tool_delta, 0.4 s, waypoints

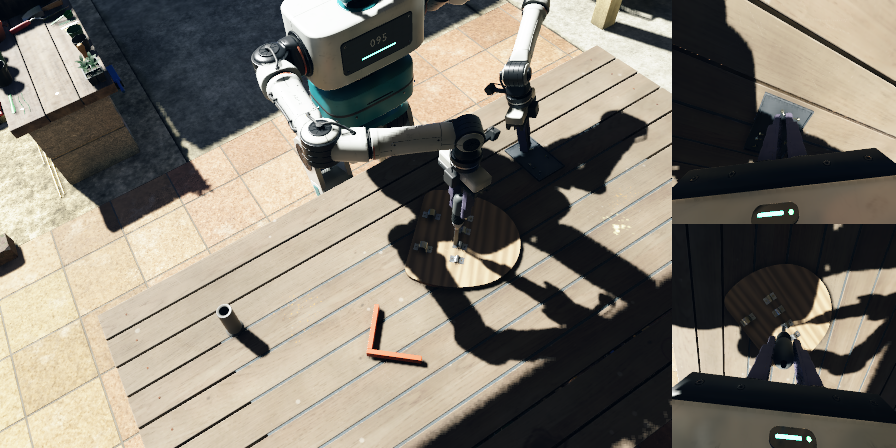R 172 1107 804, 0 100 0, 51 0 -86, 31. L 412 1265 1128, 22 97 -11, 45 0 89, 8. Base. Camera 1287, -10 81 57, 99 12 0

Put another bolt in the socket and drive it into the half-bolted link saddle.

R501503501500500500490 L501500505501500500503 B500500500
